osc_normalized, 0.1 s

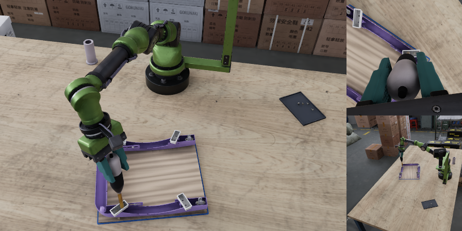R 602 -5 218, 14 27 -95, 87 -50 -1, 36. Camera 1114 230 961, -69 -13 -71, -18 98 0

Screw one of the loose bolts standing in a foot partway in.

[0.006, 0.002, 0.000, 0.000, 0.000, 0.000, 1.00]
